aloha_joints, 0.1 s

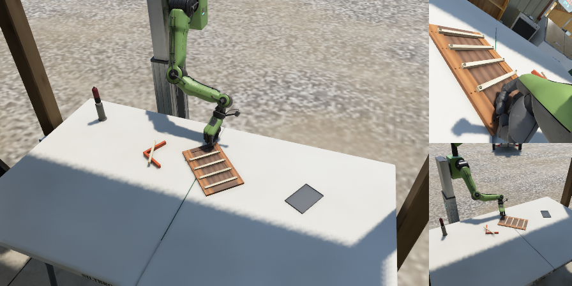R joints 2 36 77 -92 106, 359 -528 17, 0 -1 -100, -37 -93 1, 0, tips 12 40 105, 23 51 107, 7 44 76, -10 41 67. Torso joints 764. Base. Camera 821 -1827 1197, -25 72 -65, 95 32 -1
[0.042, 0.628, 1.346, -1.604, 1.849, 0.00, 0.012, 0.040, 0.105, 0.023, 0.051, 0.107, 0.007, 0.044, 0.076, -0.010, 0.041, 0.067, 0.764, 0.000, 0.000, 0.000]

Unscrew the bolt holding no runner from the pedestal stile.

[0.039, 0.629, 1.345, -1.602, 1.851, 0.00, 0.008, 0.036, 0.106, 0.027, 0.055, 0.108, 0.007, 0.044, 0.076, -0.010, 0.041, 0.066, 0.763, 0.000, 0.000, 0.000]
